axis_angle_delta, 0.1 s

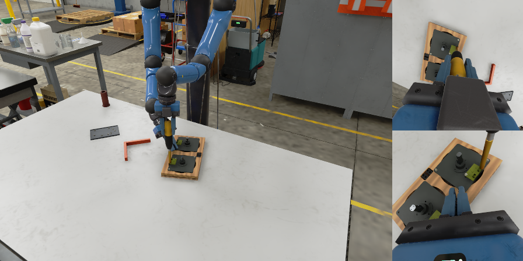R 628 167 51, 38 64 -67, 86 -50 0, 8. L 718 192 206, 15 5 -99, 38 -92 1, 31. Base. Camera 1494 615 791, -78 -30 -55, -37 93 1

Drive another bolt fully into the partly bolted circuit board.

right position: 0.1 0.0 -0.9; rotation: -0.56 -0.76 -0.33 0.1; gripper: 0.9
left position: -0.1 0.1 -0.5; rotation: 0.71 0.70 -0.02 0.6; gripper: 0.0
base: 0.0 0.0 0.0
